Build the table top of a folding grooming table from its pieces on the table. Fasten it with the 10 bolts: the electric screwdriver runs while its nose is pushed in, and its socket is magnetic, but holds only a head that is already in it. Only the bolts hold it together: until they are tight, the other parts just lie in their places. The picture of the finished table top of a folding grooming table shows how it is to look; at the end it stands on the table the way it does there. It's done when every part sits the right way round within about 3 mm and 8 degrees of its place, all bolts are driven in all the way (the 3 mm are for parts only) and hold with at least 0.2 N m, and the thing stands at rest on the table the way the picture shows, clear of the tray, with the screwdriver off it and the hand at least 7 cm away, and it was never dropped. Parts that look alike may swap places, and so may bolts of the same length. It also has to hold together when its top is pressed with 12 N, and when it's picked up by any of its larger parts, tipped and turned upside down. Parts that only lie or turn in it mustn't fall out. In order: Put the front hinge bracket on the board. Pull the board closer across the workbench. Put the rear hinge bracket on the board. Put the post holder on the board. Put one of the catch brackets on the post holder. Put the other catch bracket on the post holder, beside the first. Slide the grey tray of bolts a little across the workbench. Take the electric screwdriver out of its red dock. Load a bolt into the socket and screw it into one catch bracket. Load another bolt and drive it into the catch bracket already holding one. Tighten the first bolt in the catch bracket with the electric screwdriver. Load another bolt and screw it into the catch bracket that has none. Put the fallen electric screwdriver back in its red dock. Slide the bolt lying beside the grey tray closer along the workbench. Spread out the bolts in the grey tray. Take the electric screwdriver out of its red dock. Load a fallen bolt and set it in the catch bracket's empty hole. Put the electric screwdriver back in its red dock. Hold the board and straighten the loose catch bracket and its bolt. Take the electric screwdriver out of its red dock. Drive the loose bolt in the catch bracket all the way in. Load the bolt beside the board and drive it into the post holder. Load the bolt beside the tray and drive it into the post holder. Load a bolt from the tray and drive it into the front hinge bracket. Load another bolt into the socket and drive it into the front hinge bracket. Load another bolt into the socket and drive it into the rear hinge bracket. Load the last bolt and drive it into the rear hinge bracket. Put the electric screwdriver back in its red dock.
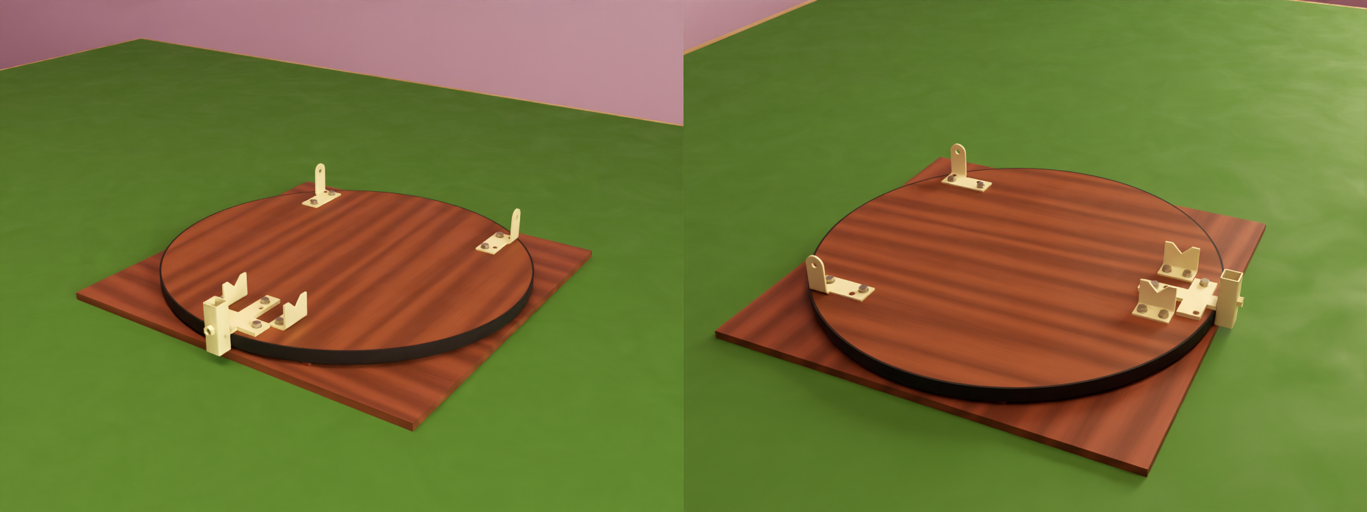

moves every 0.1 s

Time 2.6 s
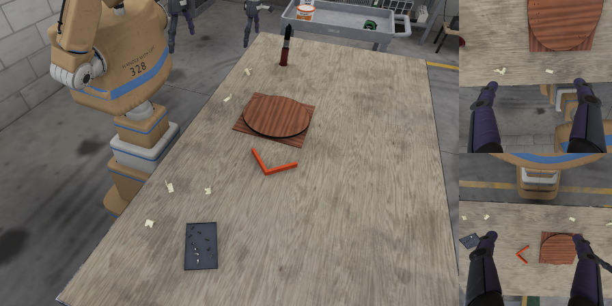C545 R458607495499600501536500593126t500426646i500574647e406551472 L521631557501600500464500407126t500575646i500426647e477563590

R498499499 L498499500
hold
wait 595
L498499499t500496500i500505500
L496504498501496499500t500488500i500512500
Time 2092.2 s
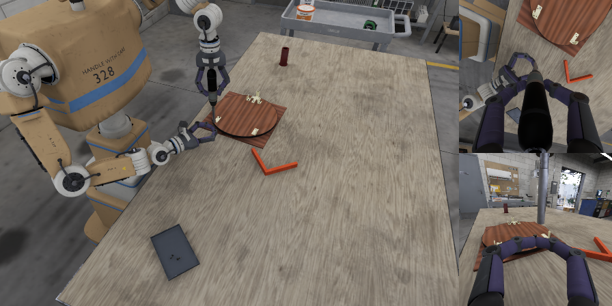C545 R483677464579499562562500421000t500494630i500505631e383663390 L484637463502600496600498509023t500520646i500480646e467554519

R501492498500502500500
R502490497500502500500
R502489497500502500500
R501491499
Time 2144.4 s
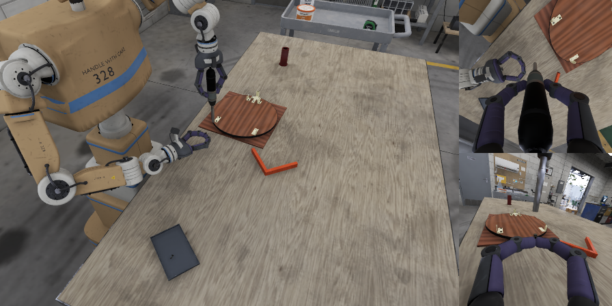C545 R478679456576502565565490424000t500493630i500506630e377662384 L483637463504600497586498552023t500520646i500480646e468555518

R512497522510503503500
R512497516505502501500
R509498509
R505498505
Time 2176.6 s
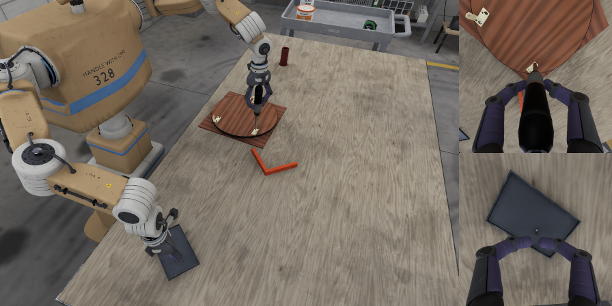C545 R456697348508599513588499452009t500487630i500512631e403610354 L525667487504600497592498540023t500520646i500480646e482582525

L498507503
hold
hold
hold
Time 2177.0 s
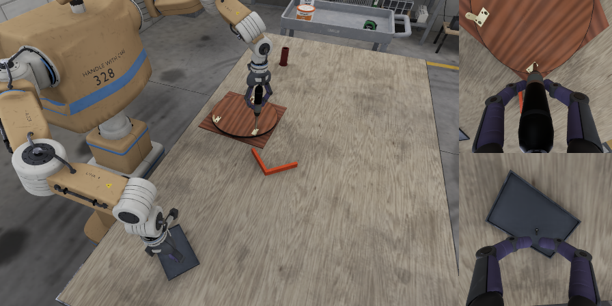C545 R456697348508599513588499452009t500487630i500512631e403610354 L525667487503600497592498540023t500520646i500480646e482582525

hold
hold
hold
hold
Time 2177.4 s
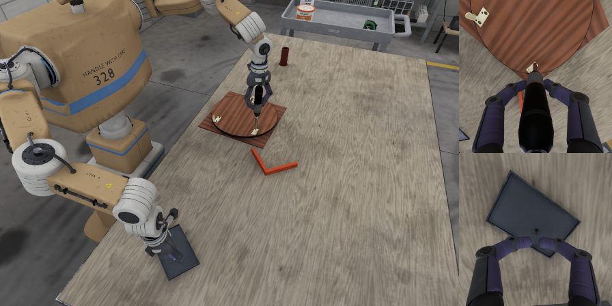C545 R456697348508599513588499452009t500487630i500512631e403610354 L525667487503600497592498540023t500520646i500480646e482582525

hold
hold
hold
hold
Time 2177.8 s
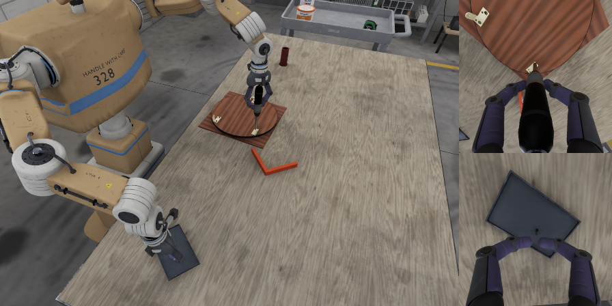C545 R456697348508599513588499452009t500487630i500512631e403610354 L525667487503600497592498540023t500520646i500480646e482582525

hold
hold
hold
hold
hold
hold
hold
hold
hold
hold
hold
hold
hold
hold
hold
hold
hold
hold
hold
hold
hold
hold
hold
hold
hold
hold
Lt500476489
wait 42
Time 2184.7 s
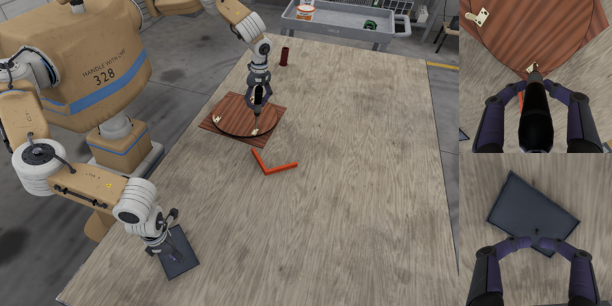C545 R456697348508599513588499452009t500487630i500512631e403610354 L525667487503600497592498540023t500520646i500480646e482582525

hold
hold
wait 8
R501504502
R502511502500499500500
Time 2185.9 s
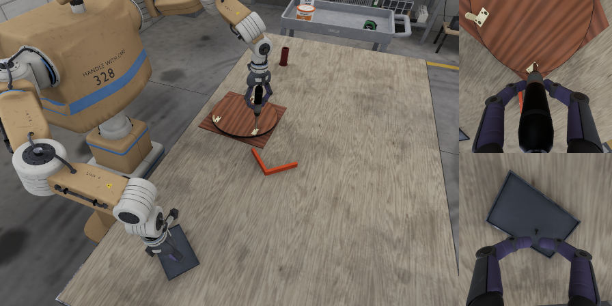C545 R456698348508599513588499453009t500487630i500512631e403610355 L525667487503600497592498540023t500520646i500480646e482582525

R502511502
R501506502
R500505502499500500500
R499504501
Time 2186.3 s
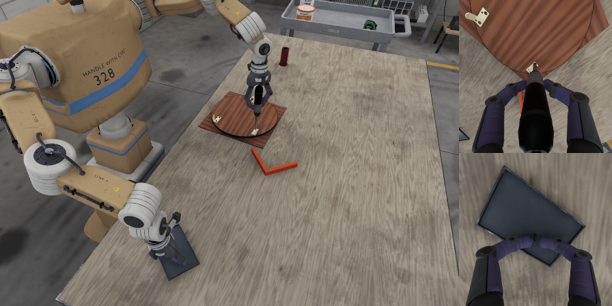C545 R457702348508599514588500453009t500487630i500512631e405613357 L525667487503600497592498540023t500520646i500480646e482582525

R499502501
hold
hold
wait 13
R499498502 L498504503
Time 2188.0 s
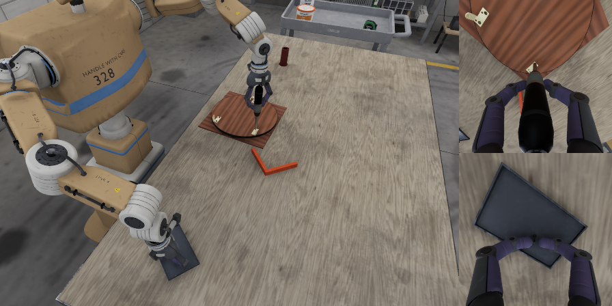C545 R457703348508599513588499453009t500487630i500512631e406613357 L525667487503600497592498540023t500520646i500480646e482582525

L498501503
R498498502 L498497503
R498499502 L497493503
L498487502
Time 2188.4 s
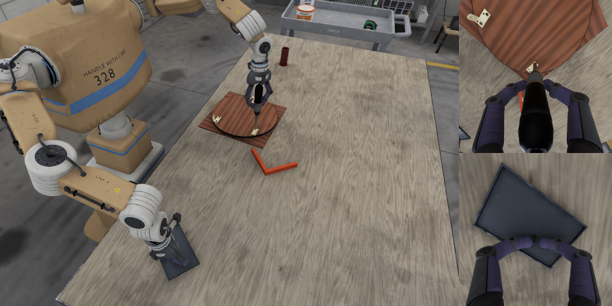C545 R457703348508599513588499453009t500487630i500512631e405613357 L525666487503600497592498540023t500520646i500480646e482581525

L499479501
L499475500
L499478499
L499483499
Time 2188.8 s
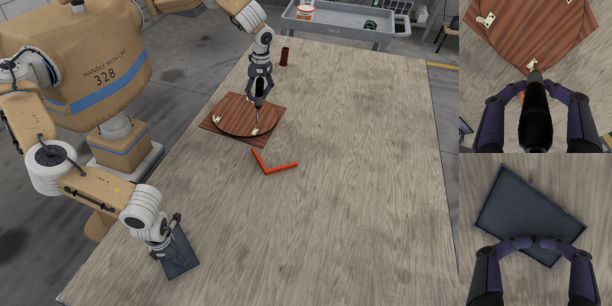C545 R457703348508599513588499453009t500487630i500512631e405613357 L525658486503600497592498540023t500520646i500480646e480576523

hold
Rt500500501
hold
Rt500505500i500495500 L498498502
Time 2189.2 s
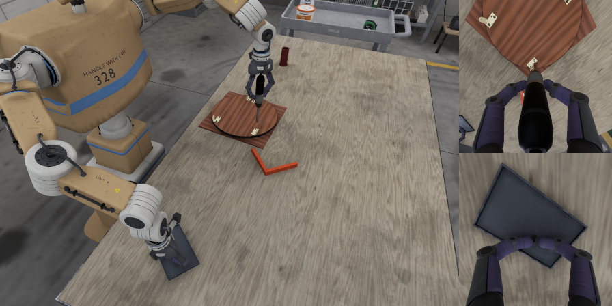C545 R457703348508599513588499453008t500487630i500512631e405613357 L526655486503600498592498540023t500520646i500480646e480576522

hold
Ri500495500
Rt500503500i500495500
Rt500503500
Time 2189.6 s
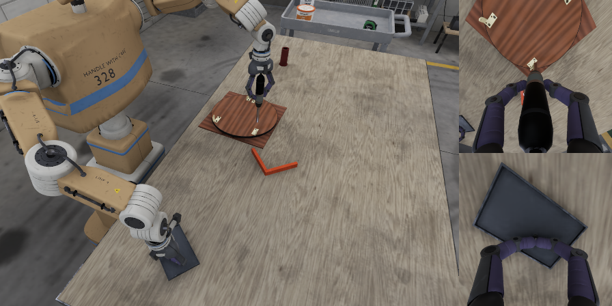C545 R457703348508599513588499453000t500493630i500507631e405613357 L526655486503600498592498540023t500520646i500480646e480576522

Rt500500499i500498499
Rt500502498i500495497
Ri500494496
Rt500504498i500493496
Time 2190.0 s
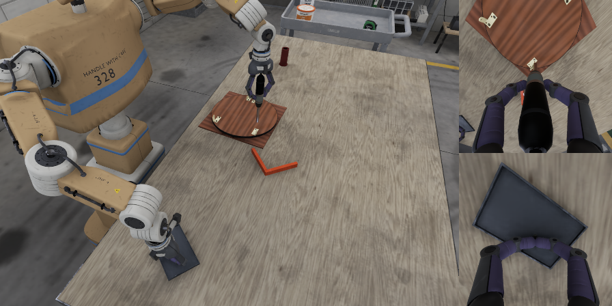C545 R457703348508599513588499453000t500492629i500506630e405613357 L526655486503600498592498540023t500520646i500480646e480576522

Rt500505498i500492496
Rt500505497i500492495
Rt500506497i500491495
Rt500506496i500490494
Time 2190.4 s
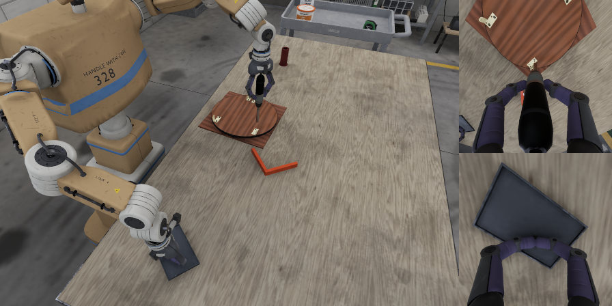C545 R457703348508599513588499453000t500493630i500506630e405613357 L526655486503600498592498540023t500520646i500480646e480576522

Ri500489494
Rt500507496i500488493
Rt500507495i500488492
Rt500508495
hold
Ri500487492
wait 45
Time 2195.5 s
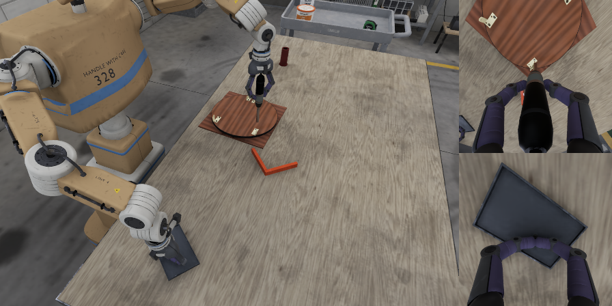C545 R457703348508599513588499453000t500493630i500506630e405613357 L526655486503600498592498540023t500520646i500480646e480576522

L496497500500501500500
R498497502 L490494497500503500500
R498493502 L481491493500505500500
R499487504501500499500 L472487489500508500500
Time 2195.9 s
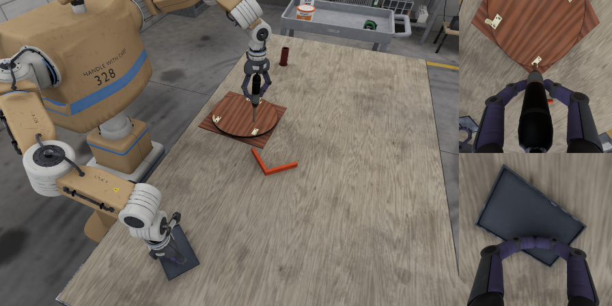C545 R457702348508599513588499453000t500493630i500506631e404613356 L520653483503600498594498534023t500520646i500480646e479573524

R500483509502501498500 L465483485500511500500
R501481516503502496500 L460481483500512500500
R502482523505503494500 L457481481500513501500e491482497
R504485533508503491500 L456481481500514501500e487479493
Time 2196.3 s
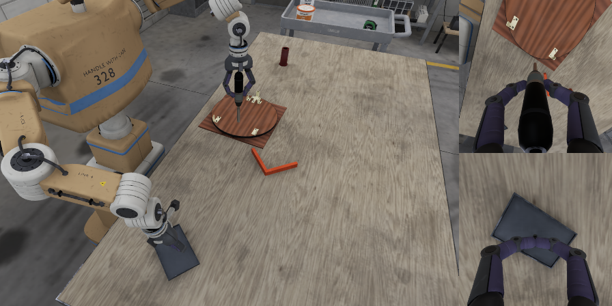C545 R458694356516597519587496450000t500493630i500506631e398610352 L504645474503600497599497516023t500520646i500480646e476566525

R506488539510504489500 L457481481500513501500
R506491543511504488500 L458482481500513501500
R506491545512504488500 L463483482499512500500
R506491545513505488500 L470486486499509500500
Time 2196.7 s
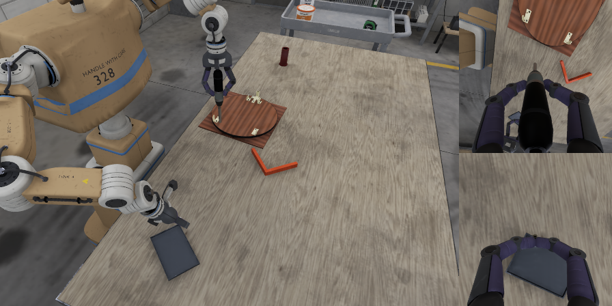C545 R461691375533589532582490444000t500493630i500506631e388615348 L487639465503600496600497498023t500520646i500480646e471559522

R507491544513505488500t500506496i500489493e481512497 L478489491500506501500
R507492545513504487500t500504497i500493495 L488493496500504501500
R507492546513504487500t500502499i500495497 L495496499
R507493545513504488500
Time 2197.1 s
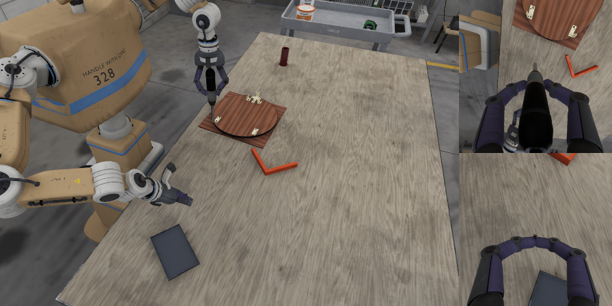C545 R464688391548577543577487437000t500493630i500505631e380621347 L483637463502600496600497493023t500520646i500480646e469557520

R507493546514504488500
R507493545514504488500t500503498
R507493545513503488500t500504498i500494496
R508493545513503488500t500504497i500493495e498523512
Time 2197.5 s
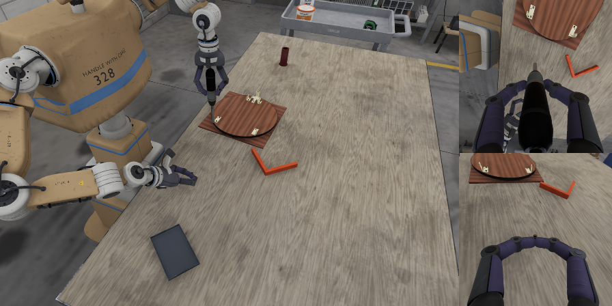C545 R468684414563555555571489430000t500493630i500506631e376630350 L483637463502600496600498493023t500520646i500480646e469557520

R508493544513503488500t500505497
R508494545513503488500i500492495
R507495545513503489500t500505496i500491494
R508494546514503489500t500506496i500490493
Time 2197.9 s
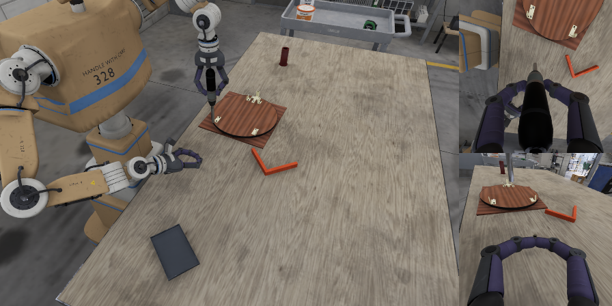C545 R471682430571536560567492426000t500493630i500505631e376642358 L483637463502600496600498493023t500520646i500480646e469557519

R508494545514503488500
R509494545513503488500e507531533
R509494542512502490500t500504498i500493496
R511495540511501491500t500503499i500495497 L499498501
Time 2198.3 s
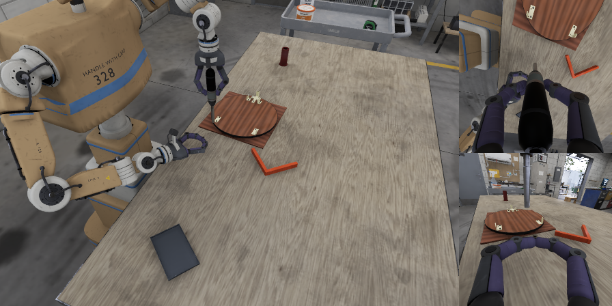C545 R476679452577509563563498422000t500493630i500505631e379655371 L483637463502600496600498493023t500520646i500480646e469557519

R513496537509501492500
R514497529505501495500
R514498522503501497500
R512499514
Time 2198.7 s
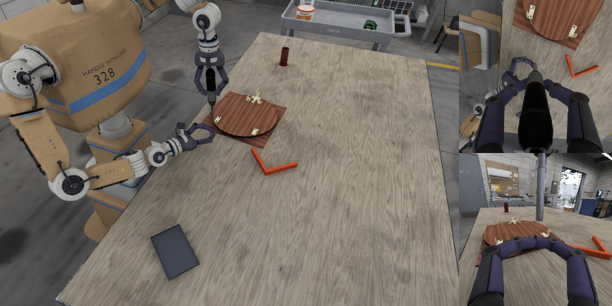C545 R482678463578499562562500421000t500493630i500506631e384661385 L483637463502600496600498493023t500520646i500480646e469557519

R507499508
R503499504500500500500
hold
hold
R499498501
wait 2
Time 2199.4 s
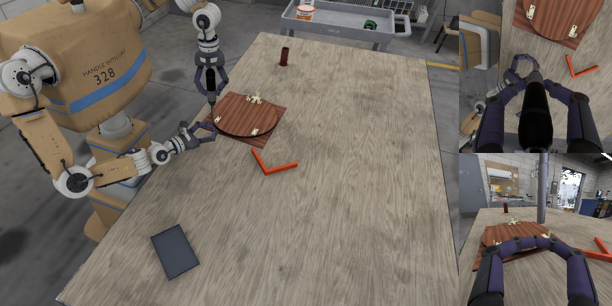C545 R484678465579499562562500421000t500493630i500506631e386662387 L483637463502600496600498493023t500520646i500480646e469557519

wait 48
R499496499
R499491497500501500500
R499489495500502500500
R499489495500502500500
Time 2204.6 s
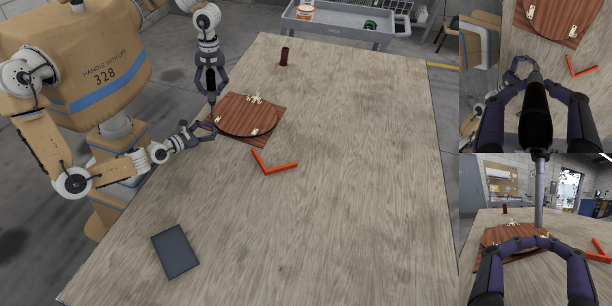C545 R484675463579499561561500421000t500493630i500506631e385661386 L483637463502600496600498493023t500520646i500480646e469557519

R499490498
R499492500
R500494501
R500496501e504498498
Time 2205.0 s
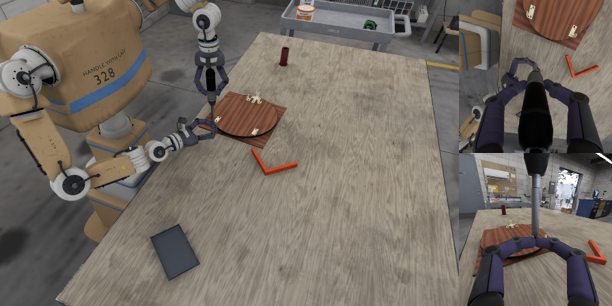C545 R484672462580499560560500420000t500493630i500506631e385661385 L483637463502600496600498493023t500520646i500480646e469557519

R499497501500505499500
R499498501500511500500
R498499501500505500500
R498499501500494500500t500503498i500494496
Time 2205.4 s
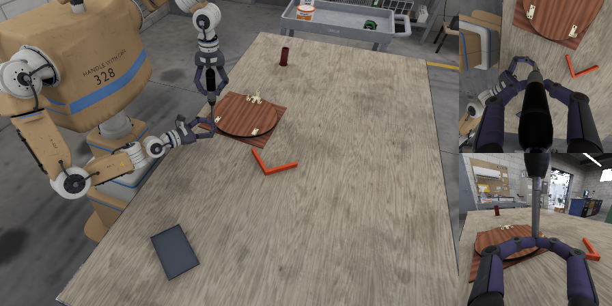C545 R484672462584499554554500416000t500493630i500506631e383663388 L483637463502600496600498493023t500520646i500480646e469557519

R500499499500487500500i500493496
R501499498500485500500t500504497i500493495 Li500535482
R500499499500494500500i500492495
R499499501500506500500t500505497i500491494
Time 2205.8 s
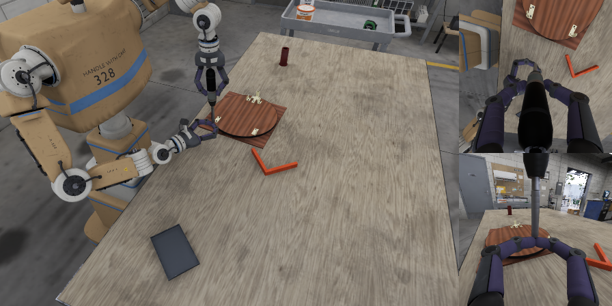C545 R484672462575499566566500425000t500493630i500506631e387659382 L483637463502600496600498493023t500520646i500480646e469557519

R498499502500508500500t500506496
R498499502500504500500i500490493
Rt500507496i500489493
Rt500507495i500488492
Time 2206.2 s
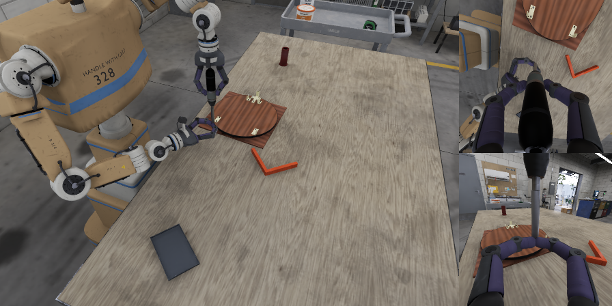C545 R484672462580499560560500420000t500493630i500505631e385661385 L483637463502600496600498493023t500520646i500480646e469557519

Rt500507496i500489493
Rt500504497i500493495
Rt500503498i500494496
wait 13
R499498500t500502499i500495497
Rt500501500i500498499
Rt500499500i500501500
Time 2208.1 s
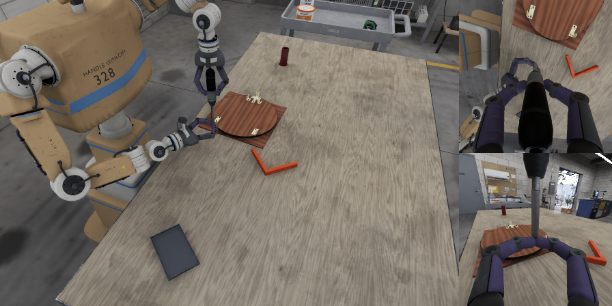C545 R484672462580499560560500420000t500493630i500506631e385661385 L483637463502600496600498493023t500520646i500480646e469557519

Rt500497500i500503500
Rt500495500i500505500
Rt500492500i500509500
Ri500508500
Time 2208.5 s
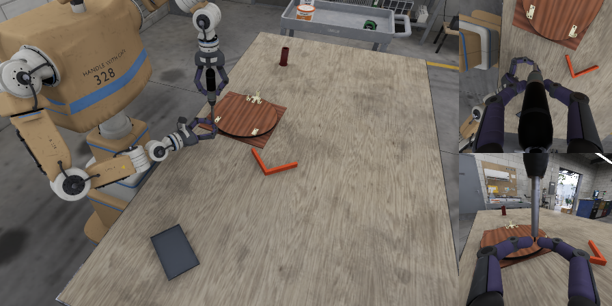C545 R484672462580499560560500420008t500486630i500512631e385661385 L483637463502600496600498493023t500520646i500480646e469557519

hold
hold
hold
hold
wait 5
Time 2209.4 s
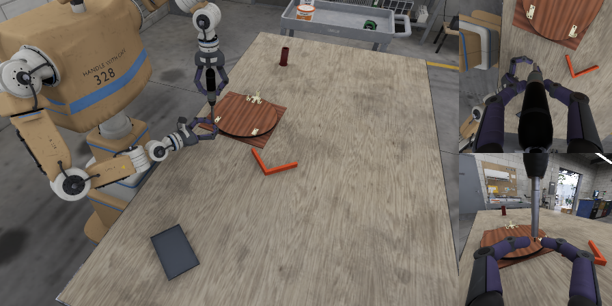C545 R484672462580499560560500420015t500484630i500516631e385661385 L483637463502600496600498493023t500520646i500480646e469557519

hold
hold
hold
hold
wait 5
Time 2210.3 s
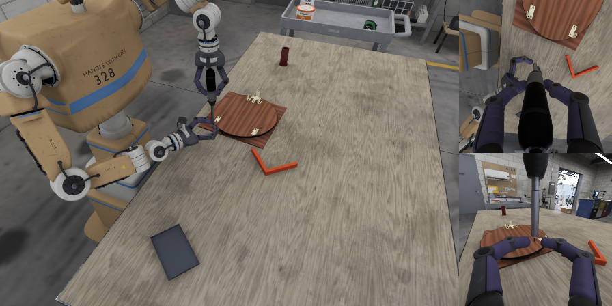C545 R484672462580499560560500420015t500484630i500516631e385661385 L483637463502600496600498493023t500520646i500480646e469557519

hold
hold
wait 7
R496499499
R491499495499500500500e497497492 L499499502
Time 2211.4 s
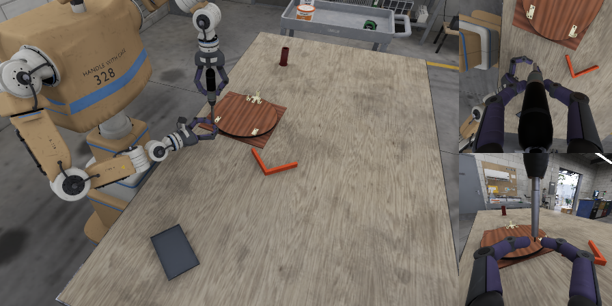C545 R484672462580499560560500420015t500484630i500516631e384661384 L483637463502600496600498493023t500520646i500480646e469557519

R487499489497499498500 L502500503500499500500
R485498485494497496500t500503500i500497500 L506502504500497500500
R483499479488494493500t500503499i500496498 L514506507500494500500
R484499474482490490500t500506497i500492496 L522510510500492500500
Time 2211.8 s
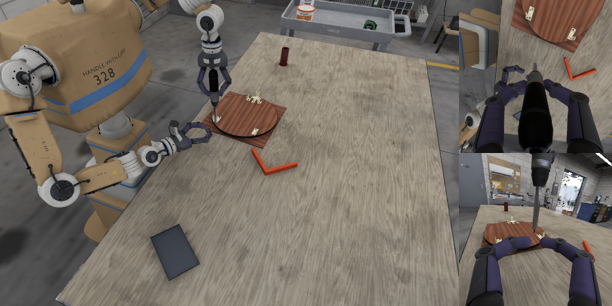C545 R477672455577500563563488423011t500486630i500514631e381657375 L486639465502600496600498498023t500520646i500480646e470559520

R487499471476486486500t500508496i500488494 L530516514500489500500
R491499470472484483500t500506497i500491496 L536520516500487500500
R492498469470483482500t500497502i500504503 L540521518501486500500
R492498467468482481500t500495503 L541520519501485500500
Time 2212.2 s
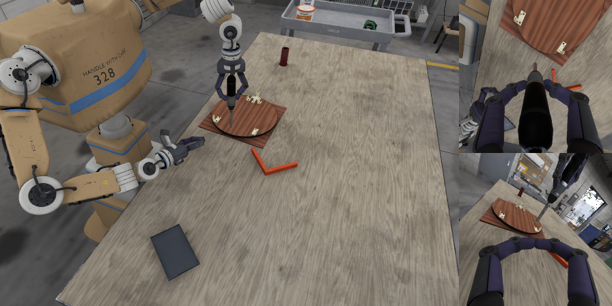C545 R473672442563512577569446451000t500491627i500506627e382643360 L502648471502600498599499516023t500520646i500480646e475566521

R491498466468481481500e511458475 L538518518500486499500
R491497465468480481500 L535517518500487499500
R491497465468480481500 L529514515500489499500
R491497466468480482500 L523511511500492499500
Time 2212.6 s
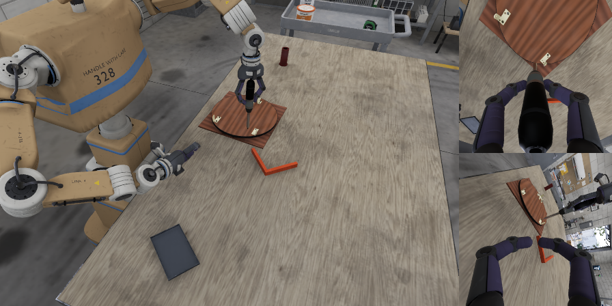C545 R469672426547534581554416503008t500487630i500512630e385626351 L518656478502600498594499535023t500520646i500480646e478574520

R490497467468479483500 L514506507500495499500
R490497466468478483500 L506502503
R489497466469478484500 L501499502500499499500
R489497464468477485500 L499498502
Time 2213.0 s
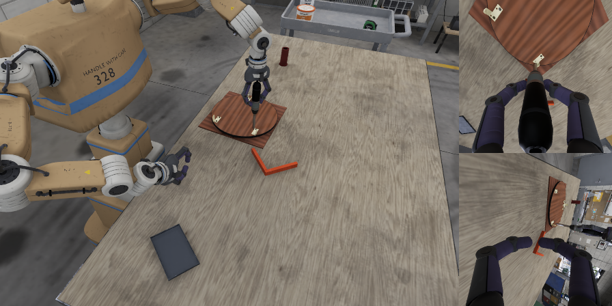C545 R465672411536559573522419555008t500487630i500512630e386612346 L522659480502600499592498540023t500520646i500480646e478577518

R489497464468476487500
R490498464469476489500e510469500
R490498463469476491500 Le499501497
R490497461468475492500
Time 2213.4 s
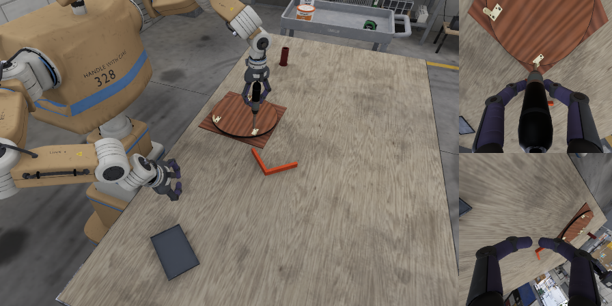C545 R460672394527581551483451586008t500487630i500512630e387599346 L522659480502600499592498540023t500520646i500480646e478577518

R490496459468474494500
R488500459469475497500
R489499462472477499500
R490499465475479501500
